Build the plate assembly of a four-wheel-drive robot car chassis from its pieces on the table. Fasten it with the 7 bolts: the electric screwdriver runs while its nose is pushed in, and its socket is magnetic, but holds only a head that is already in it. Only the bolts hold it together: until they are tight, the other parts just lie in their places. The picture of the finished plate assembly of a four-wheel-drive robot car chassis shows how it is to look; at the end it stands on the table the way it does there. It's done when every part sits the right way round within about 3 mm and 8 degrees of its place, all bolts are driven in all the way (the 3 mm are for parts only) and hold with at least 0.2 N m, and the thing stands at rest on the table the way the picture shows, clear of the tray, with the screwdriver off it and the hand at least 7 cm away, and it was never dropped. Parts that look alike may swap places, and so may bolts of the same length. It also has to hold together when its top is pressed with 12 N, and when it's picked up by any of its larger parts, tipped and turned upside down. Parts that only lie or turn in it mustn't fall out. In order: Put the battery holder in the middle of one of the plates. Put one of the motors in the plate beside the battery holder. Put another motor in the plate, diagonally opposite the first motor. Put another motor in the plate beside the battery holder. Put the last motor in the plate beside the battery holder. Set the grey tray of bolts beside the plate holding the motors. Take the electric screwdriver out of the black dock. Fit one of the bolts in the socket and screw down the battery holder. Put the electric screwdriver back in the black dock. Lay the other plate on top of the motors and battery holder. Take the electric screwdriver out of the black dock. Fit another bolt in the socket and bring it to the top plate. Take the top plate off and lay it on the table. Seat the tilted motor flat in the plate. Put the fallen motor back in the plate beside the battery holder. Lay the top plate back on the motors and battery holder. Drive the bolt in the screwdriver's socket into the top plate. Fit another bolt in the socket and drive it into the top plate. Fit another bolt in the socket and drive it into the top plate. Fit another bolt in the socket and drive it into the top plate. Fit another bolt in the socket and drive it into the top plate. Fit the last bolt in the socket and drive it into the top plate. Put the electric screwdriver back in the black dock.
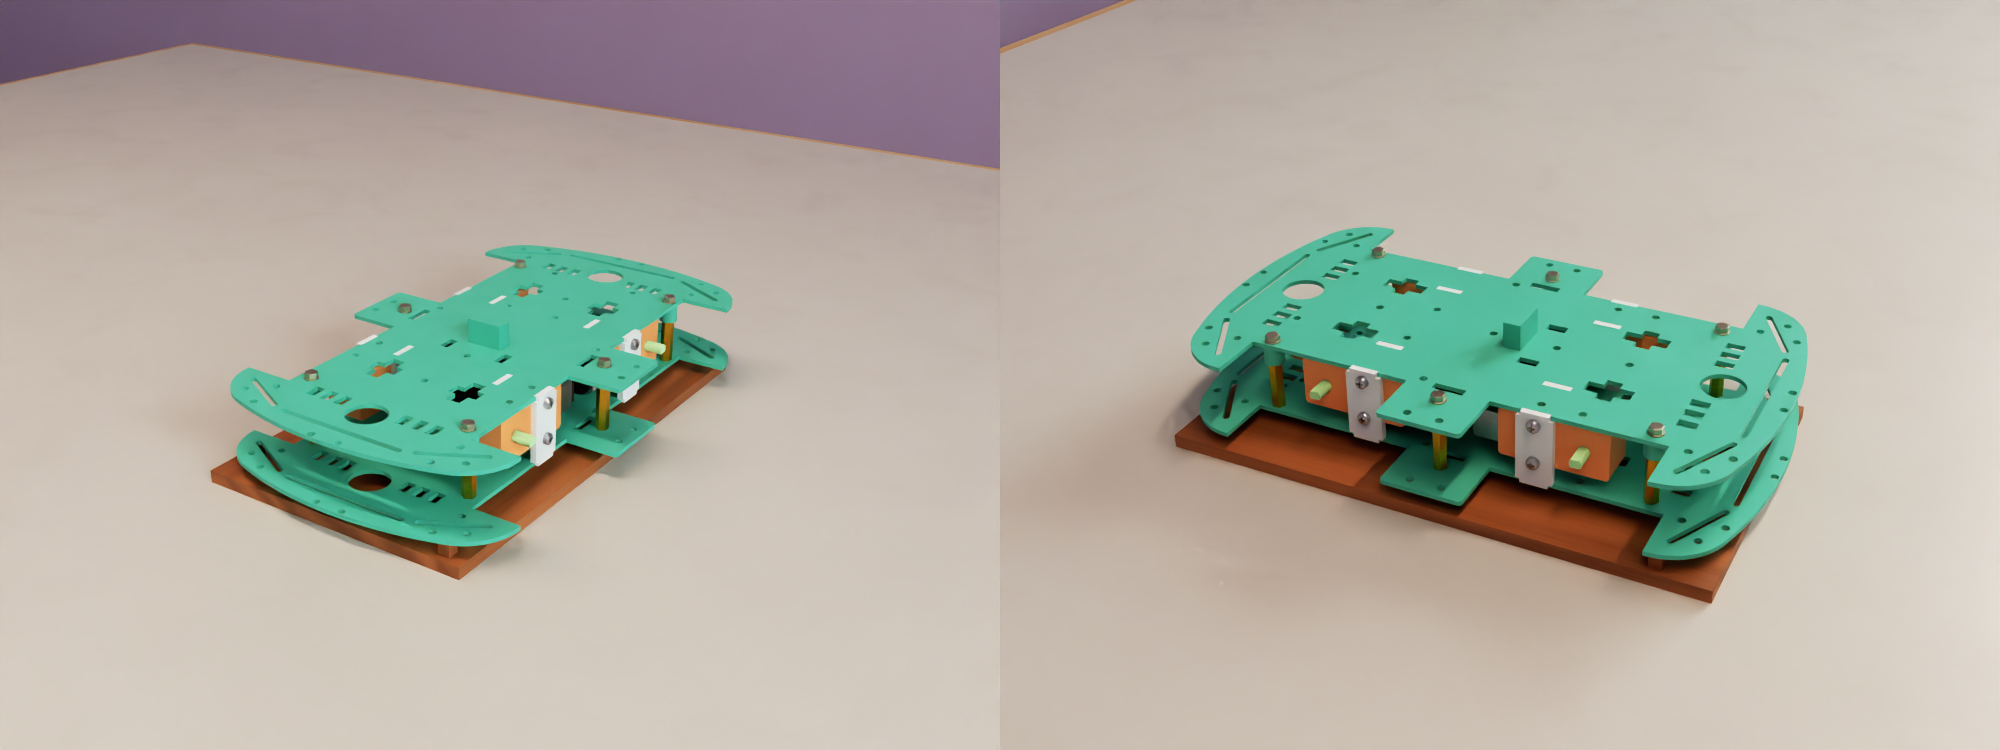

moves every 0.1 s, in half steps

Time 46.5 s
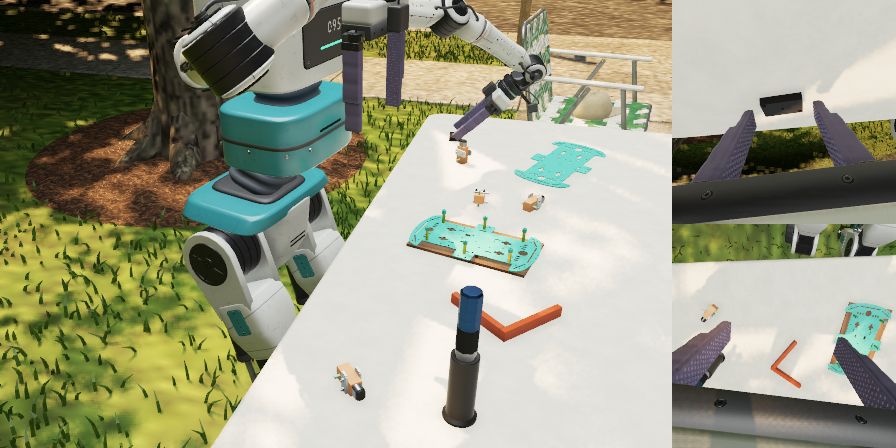C528 R513581489499600500548501588128e468544437 L582661688431571514480500402072e568575660

L491512504
L492506503
L496504500
hold
hold
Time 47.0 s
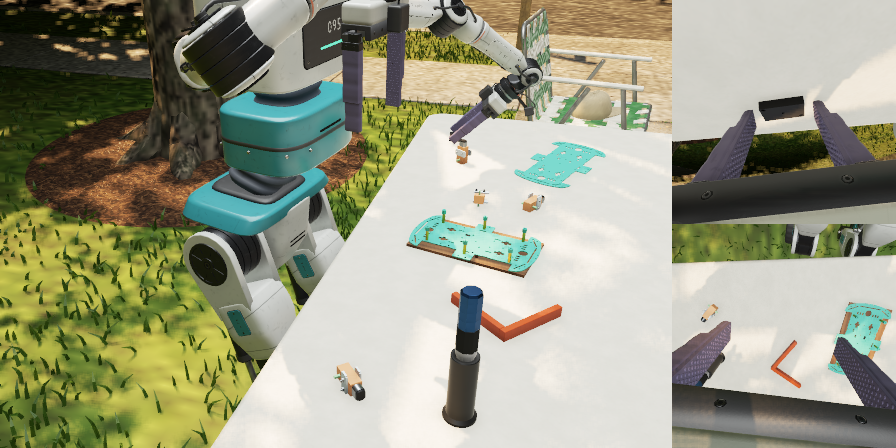C528 R513581489499600500548501588128e468544437 L581663688431571515480501402072e567575661

hold
hold
hold
hold
hold
hold
hold
L500500500500500500460
L500500500500500500460
L500500500500500500460
hold
L500500500500500500460
L500500500500500500490
L500500500500500500490
L500500500500500500490
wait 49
R500500500500500500460
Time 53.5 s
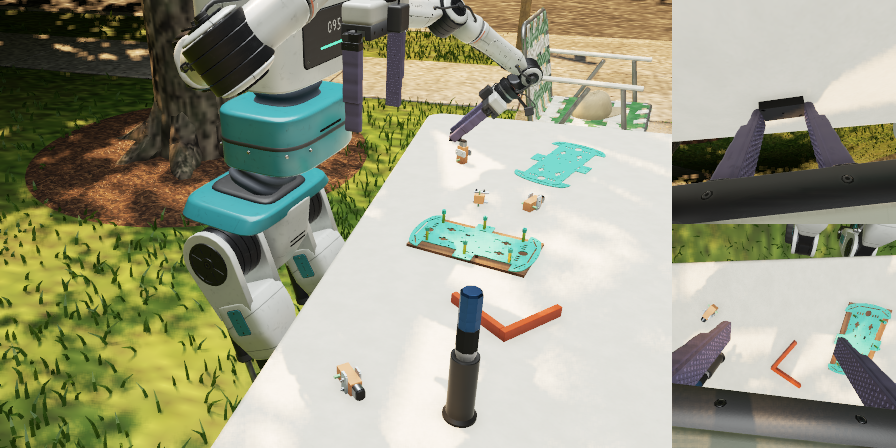C528 R513581489499600500548501588128e468544437 L581663688431571515480501402049e567574661

R504500502504502500460 L500494500
R512498507511504498460e491498497 L498488501
R525498513519508497500e485496495 L498476497497500502500e490488514
R539498520528512496500 L498466489492502503500
R555502526537516495460 L495456477484506508500
